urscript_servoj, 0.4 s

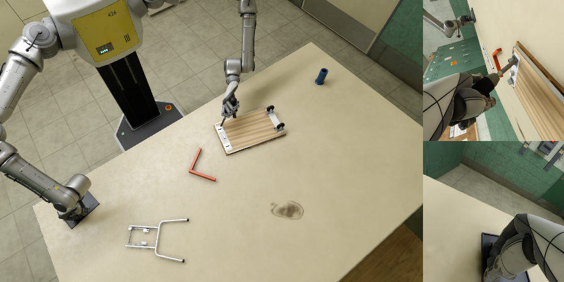R joints 62 66 -95 77 -117 75 -37, 561 -515 766, 9 1 -100, -23 -97 -3, 0, tips 18 42 122, 19 58 123, 7 47 80, -11 44 71. L joints 55 78 -101 99 -95 -31 98, 605 329 872, 93 8 -37, -8 100 2, 0, tips 25 -81 121, 25 -83 101, 6 -54 88, -12 -42 79. Torso joints 744. Base. Camera 1122 -135 1894, -41 23 -88, 57 82 -5
servoj([1.0845, 1.1459, -1.6515, 1.3513, -2.0500, 1.3064, -0.6540]) # right
rq_move(255) # right
set_thumb([0.018, 0.042, 0.122]) # right
set_index([0.019, 0.058, 0.123]) # right
set_middle([0.007, 0.047, 0.080]) # right
set_ring([-0.011, 0.044, 0.071]) # right
servoj([0.9565, 1.3655, -1.7653, 1.7274, -1.6590, -0.5475, 1.7155]) # left
rq_move(255) # left
set_thumb([0.025, -0.081, 0.121]) # left
set_index([0.025, -0.083, 0.101]) # left
set_middle([0.006, -0.054, 0.088]) # left
set_ring([-0.012, -0.042, 0.079]) # left
set_torso([0.744])
set_base([0.000, 0.000, 0.0000])

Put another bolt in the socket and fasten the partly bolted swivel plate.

servoj([1.0835, 1.1445, -1.6516, 1.3500, -2.0496, 1.3047, -0.6552]) # right
set_thumb([0.018, 0.045, 0.121]) # right
set_index([0.020, 0.055, 0.123]) # right
set_middle([0.007, 0.047, 0.076]) # right
set_ring([-0.011, 0.044, 0.068]) # right
servoj([0.9700, 1.3809, -1.7729, 1.7206, -1.7262, -0.5691, 1.8177]) # left
set_thumb([0.029, -0.095, 0.110]) # left
set_index([0.025, -0.078, 0.099]) # left
set_middle([0.006, -0.054, 0.084]) # left
set_ring([-0.012, -0.043, 0.074]) # left
set_base([0.000, 0.000, 0.0001])
